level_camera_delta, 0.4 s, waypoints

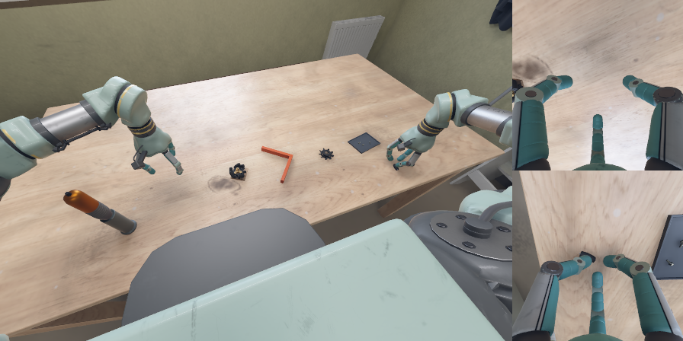R 544 549 434, 0 100 -1, 5 1 100, 22, tips 0 -19 147, 16 9 147, -17 9 147. L -291 477 358, 0 100 -1, -88 0 -47, 83, tips 0 50 147, 43 -25 146, -43 -24 146. Base. Camera 1336, 0 82 57, 100 0 0

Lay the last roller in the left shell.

R501496479500500500501t500500500i500500500m500500500 L500500500500500500501t500500500i500500500m500500500 B500500500
